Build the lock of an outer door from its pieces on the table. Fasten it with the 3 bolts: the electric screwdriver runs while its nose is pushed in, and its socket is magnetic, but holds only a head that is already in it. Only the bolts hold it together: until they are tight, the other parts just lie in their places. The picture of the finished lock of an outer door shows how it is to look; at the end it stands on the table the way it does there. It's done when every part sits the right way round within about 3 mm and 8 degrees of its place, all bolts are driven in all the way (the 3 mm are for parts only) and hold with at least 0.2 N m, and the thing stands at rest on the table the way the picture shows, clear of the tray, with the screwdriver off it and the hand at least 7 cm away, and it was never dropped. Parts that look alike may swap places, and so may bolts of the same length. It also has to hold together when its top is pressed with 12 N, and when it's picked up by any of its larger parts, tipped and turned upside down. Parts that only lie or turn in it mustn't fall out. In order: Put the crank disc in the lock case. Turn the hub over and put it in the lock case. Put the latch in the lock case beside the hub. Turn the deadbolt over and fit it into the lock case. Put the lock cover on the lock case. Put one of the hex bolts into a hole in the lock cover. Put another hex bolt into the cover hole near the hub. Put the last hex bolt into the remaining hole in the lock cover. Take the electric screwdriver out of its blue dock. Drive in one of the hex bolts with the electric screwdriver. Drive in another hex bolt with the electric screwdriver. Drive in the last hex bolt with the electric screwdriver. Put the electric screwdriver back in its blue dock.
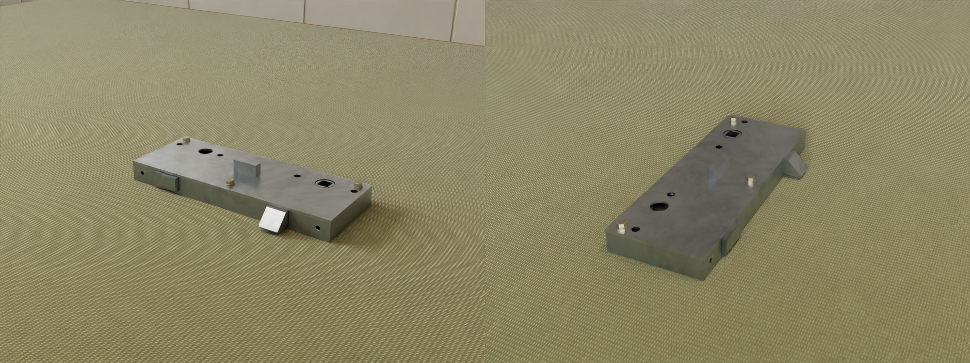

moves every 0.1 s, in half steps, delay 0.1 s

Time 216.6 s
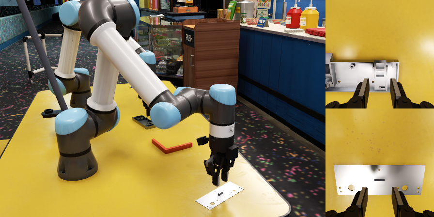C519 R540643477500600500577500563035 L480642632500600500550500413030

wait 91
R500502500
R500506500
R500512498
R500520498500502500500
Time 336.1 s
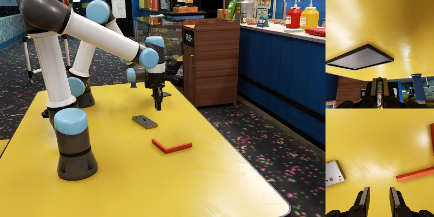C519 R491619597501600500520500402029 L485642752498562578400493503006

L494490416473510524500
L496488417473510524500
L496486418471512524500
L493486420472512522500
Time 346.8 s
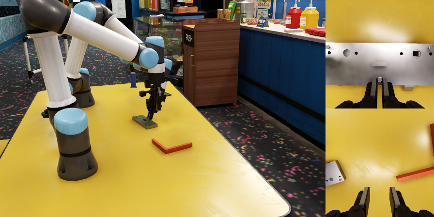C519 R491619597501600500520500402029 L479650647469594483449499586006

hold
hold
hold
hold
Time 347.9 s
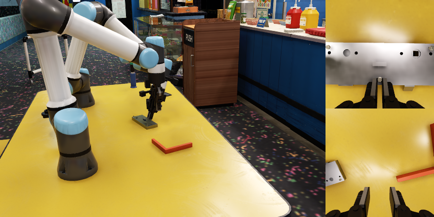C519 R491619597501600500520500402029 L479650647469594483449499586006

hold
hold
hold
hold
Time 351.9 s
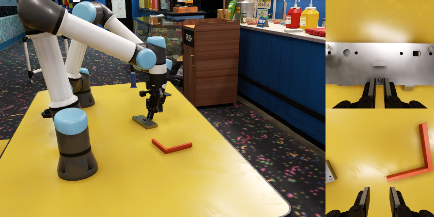C519 R493619588501600500520500402029 L479650647469594482449499586011

R502500492 L501482502500500500540
L500466508500500500540
L497454520500498500540
R500500500 L494448542504494499520
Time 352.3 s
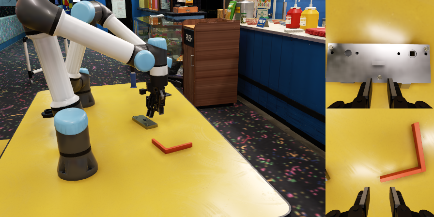C519 R493620584501600500520500402029 L479646647469594482449500586038

L488454563506488500500
L482458580506484500500
L477462589508484500500
L477466591509484498500
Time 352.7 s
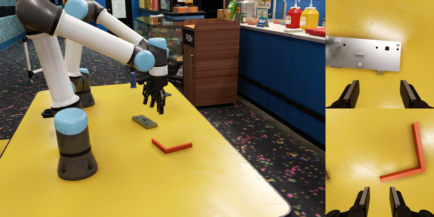C519 R493620584501600500520500402029 L477635660472594483442498581058

L480464594511482499500
L481460592510482501500
L483456593508482500500
L484456595509482498500
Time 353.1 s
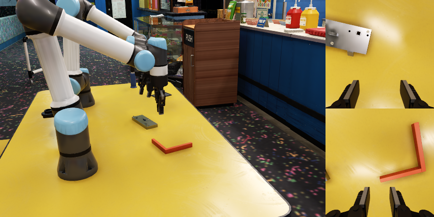C519 R493620584501600500520500402029 L472627680475596485432494573058

L483458599511482499500
L480460596510482501500
L478460594508482500500
L482460596509482498500
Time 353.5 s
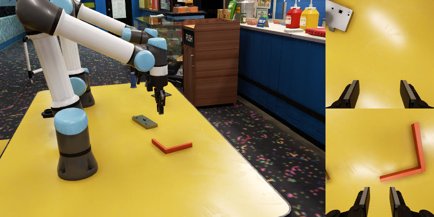C519 R493620584501600500520500402029 L468618701479597487422491562058

L485464599509482498500
L485464599509482498500
L482466596509482498500
L482468595509482498500
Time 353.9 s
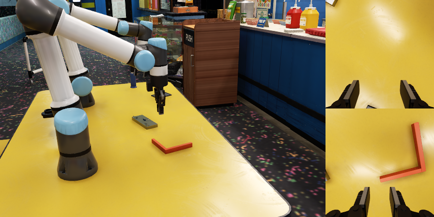C519 R493620584501600500520500402029 L464610722483598489414491550058

L482470595508480500500
L484470595508480500500
L482468595507480498500
L482470595507482498500
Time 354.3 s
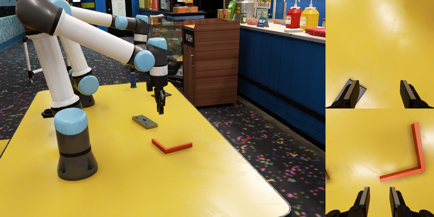C519 R493620584501600500520500402029 L460603743486599491407490536058

L480472594507482498500
L481472598507480498500
L483470601507480498500
L484470603507480498500
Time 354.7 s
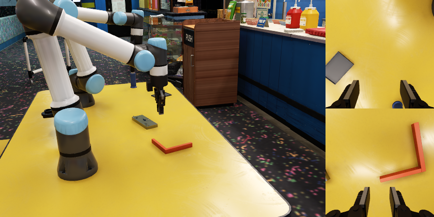C519 R493620584501600500520500402029 L455597764490599493403492521058

L485472599507480496500
L485474599507480496500
L484476597505480497500
L482476596505480497500
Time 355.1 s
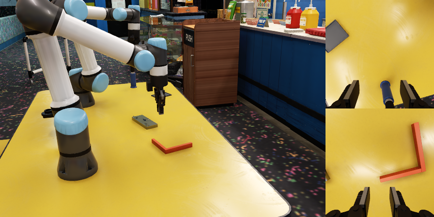C519 R493620584501600500520500402029 L452590786494600496400494506058

L482476596505480497500
L481476600505480495500
L479480598505482495500
L482488588505484497500
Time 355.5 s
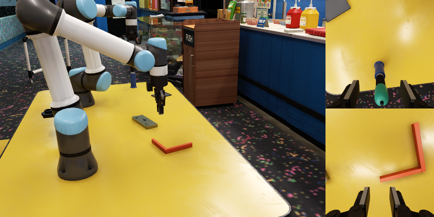C519 R493620584501600500520500402029 L447585807498600498401497490058

L486504571502488499500
L491522551502492499500
L494532532
L498530516
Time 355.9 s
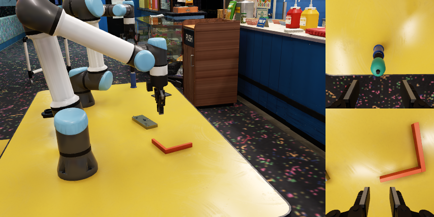C519 R493620584501600500520500402029 L444585823500600499402500481058

L500520506
L500510502
hold
hold
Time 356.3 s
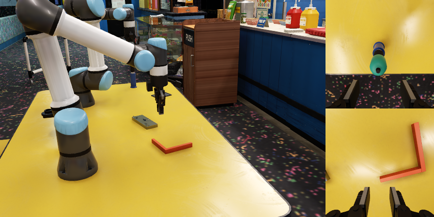C519 R493620584501600500520500402029 L444590825500600500402500481058

hold
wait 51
L500504498
L503512497
L504524493
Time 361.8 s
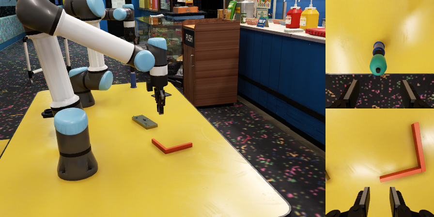C519 R493620584501600500520500402029 L444590825500600500402500481058

L506536491
L506544493
L501546496
L500546498
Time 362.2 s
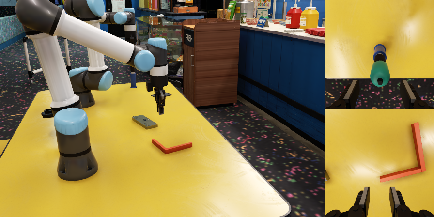C519 R493620584501600500520500402029 L445597824500600500402500481058

L500542500
L500536500
L500528500
L500518500
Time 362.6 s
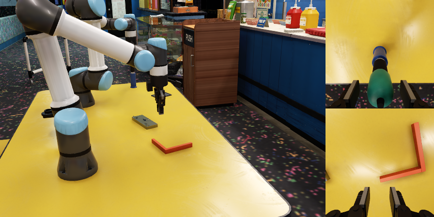C519 R493620584501600500520500402029 L445607823500600500402500481058

L500510500
L500504500
L500502500500500500460
L500500500500500500460
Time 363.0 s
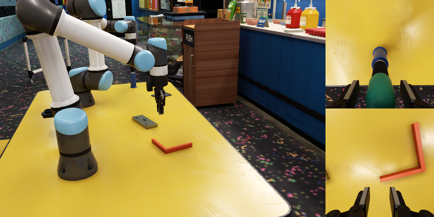C519 R493620584501600500520500402029 L445610823500600500402500481058

L500500500500500500460
L500500500500500500490
L500500500500500500490
L500500500500500500490
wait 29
R499502506501502502500 L500492500
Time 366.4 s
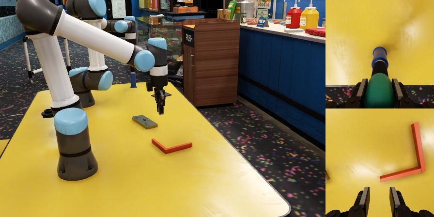C519 R493620584501600500520500402029 L445610823500600500402500481034

R497502514502504509500 L500482500
R493504527504508517500 L500460500
R489508543506512524500 L500440500
R487510550507514531500 L502428500
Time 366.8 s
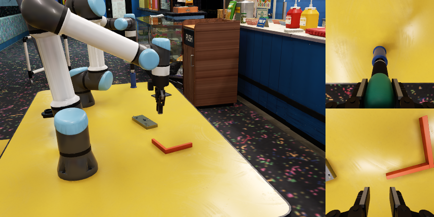C519 R492620589492600502515503401029 L445604823500600500402500481034

R486510554506514534500 L504426501
R488510557505514536500 L503424497
R487512559505516536500 L502424492
R487516559505516536500 L502434476
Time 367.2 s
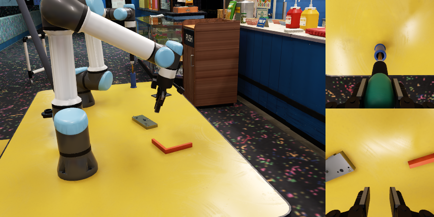C519 R489623601468594508503509400029 L446588823500600500402500481034

R486522556503514536500 L503450457
R486530556503514536500 L508470436
R487536561503514538500 L512486419
R487538559501514537500 L515496407
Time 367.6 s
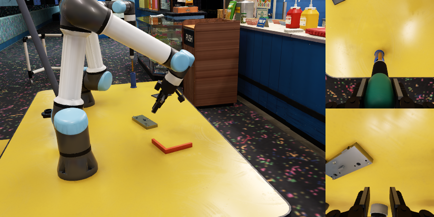C519 R486628613446583514489510401029 L447579812500600501402500481034

R488538555499512537500 L517498401
R488538555499512537500 L515498401
R488540555499512537479 L513496398
R490540549500510531500 L514496396
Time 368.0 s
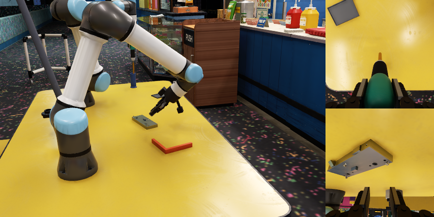C519 R483636626427566518479504402028 L450579790499600501402500481034

R489544543500506523500 L516496395
R492540531501504513500 L519500393
R496532517 L519502391
R499518506 L515502392
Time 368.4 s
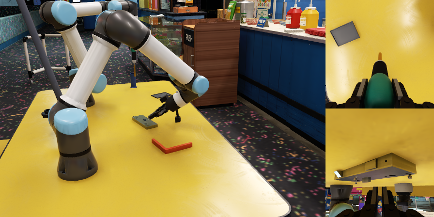C519 R481645634419555521475500403005 L454579767499600501402500481034

R500508502 L514500394
L515500399
L515500401
L517500399
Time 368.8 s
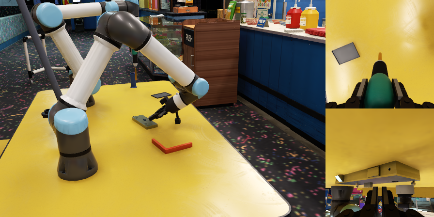C519 R481647634419555521475500403005 L457579744500600501402500481034

L519502400
L517504401
L515504401
L515506399
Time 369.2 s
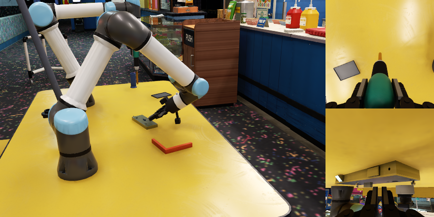C519 R481647634419555521475500403005 L460580722500600501402500481034

L520510398
L523510394
L519510393
L517512393
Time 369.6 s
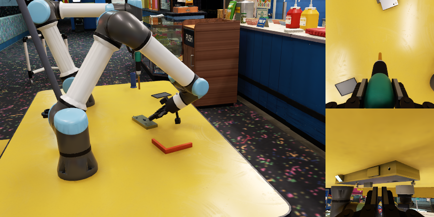C519 R481647634419555521475500403005 L464582699500600501402500481034

L516514397
L516514397
L518512395
L520512398
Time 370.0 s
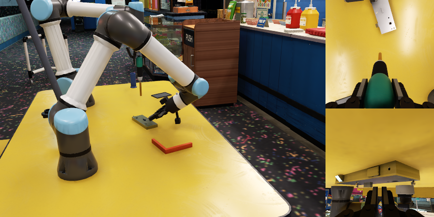C519 R481647634419555521475500403005 L468585676500600501402500481034

L519510400
L518510395
L519510393
L519512393
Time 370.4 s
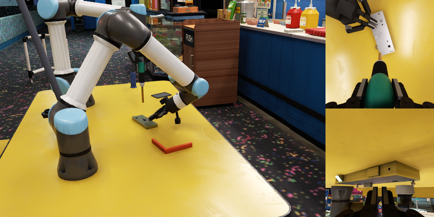C519 R481647634419555521475500403005 L471588653500600501402500481034

L518512395
L517514399
L517518401
L514528421
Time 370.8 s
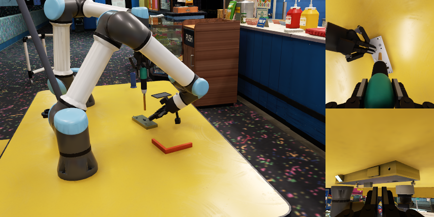C519 R481647634419555521475500403005 L474591631500600501402500481034

L508536451
L504536474
L503528486
L503516495
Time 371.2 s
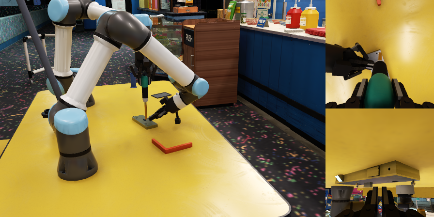C519 R481647634419555521475500403005 L476598621500600500402500481034

hold
hold
hold
hold
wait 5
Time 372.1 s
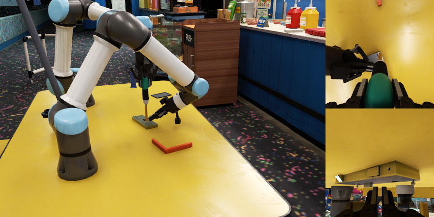C519 R481647634419555521475500403005 L476600620500600500402500481034

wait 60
L500500500
L500502502
L500506506
L501510511
L503512511
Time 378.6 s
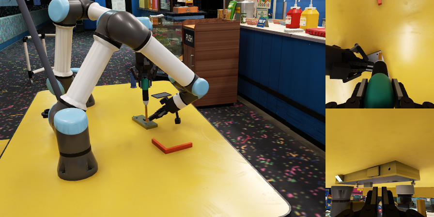C519 R481647634419555521475500403005 L476601621500600500402500481034

L503514511
L502514509
L499510504
L500506502
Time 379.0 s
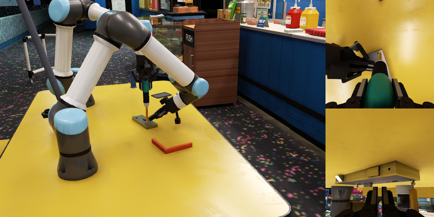C519 R481647634419555521475500403005 L477604623500600500402500481034

L500504500
hold
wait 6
L500500500
L500502500
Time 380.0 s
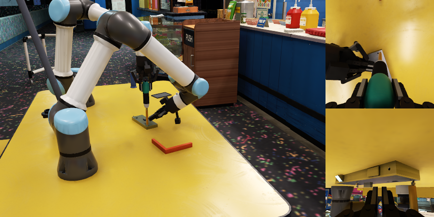C519 R481647634419555521475500403005 L477605623500600500402500481034

L499502498
L497502495
L495502495
L497500495
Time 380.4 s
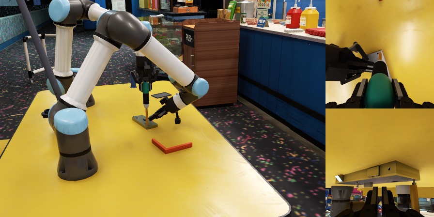C519 R481647634419555521475500403005 L476605623500600500402500481034

L499500498500500500500
hold
L500502502
hold
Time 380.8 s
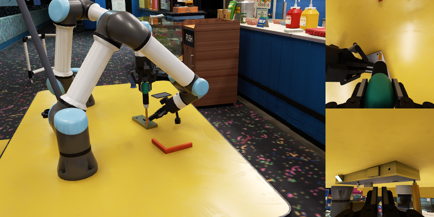C519 R481647634419555521475500403005 L476606622501600500402501481034

hold
hold
hold
hold
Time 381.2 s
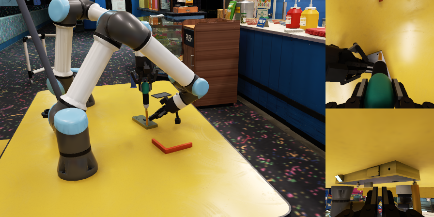C519 R481647634419555521475500403005 L476606622501600500402501481034

hold
L500504500
L500508500
L500508500
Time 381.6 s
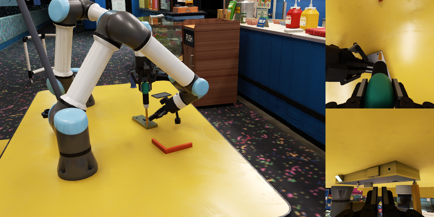C519 R481647634419555521475500403005 L476606622501600500402501481034

L500508500
L500508500
L502506500
L501508502
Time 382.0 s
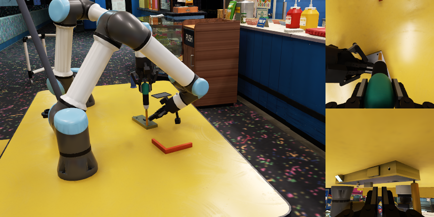C519 R481647634419555521475500403005 L476607622501600500402501481034

hold
L500508502
L498508501
L498508500
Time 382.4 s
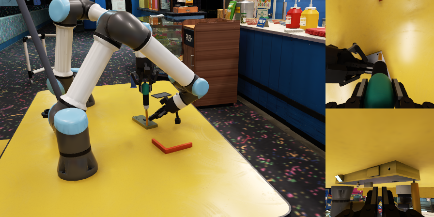C519 R481647634419555521475500403005 L476607623500600499402500481034

L499508498
hold
L500508498
hold
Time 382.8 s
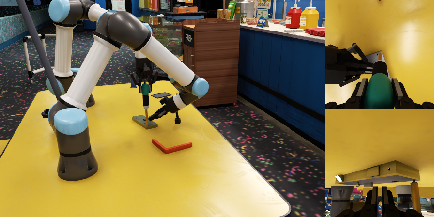C519 R481647634419555521475500403005 L476607622501600500402501481034

L502510500
hold
L500508502
hold
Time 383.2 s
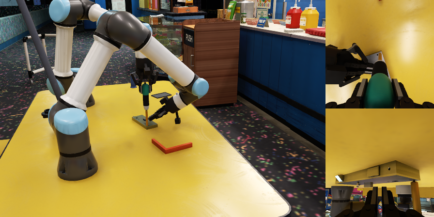C519 R481647634419555521475500403005 L476607622500600500402500481034

L500510500
L500510500
hold
hold
